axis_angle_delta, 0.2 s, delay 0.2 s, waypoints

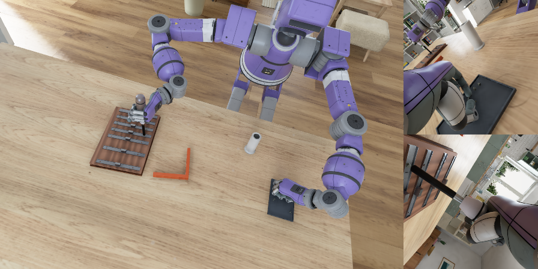R 544 -487 164, 35 -93 -7, 93 35 -6, 0, tips 36 64 102, 20 37 69, 6 36 68, -9 33 63. L 592 145 9, -6 -12 -99, 46 88 -13, 1, tips 18 -35 107, 18 -59 108, 6 -44 74, -10 -41 65. Base. Camera 1077 -156 902, -59 -5 -81, -26 96 13

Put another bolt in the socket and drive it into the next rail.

right position: 0.0 0.0 0.1; rotation: 0.61 0.76 -0.22 0.6; thumb: -0.2 0.1 0.0; index: 0.1 0.9 -1.2; middle: 0.0 0.7 -1.0; ring: -0.1 0.9 -0.8
left position: -0.2 0.3 -0.6; rotation: -0.60 0.42 0.69 0.2; gripper: 0.0; thumb: 0.0 0.0 0.0; index: 0.0 0.0 0.0; middle: 0.0 0.0 -0.1; ring: 0.0 0.0 0.0
base: 0.0 0.0 0.0
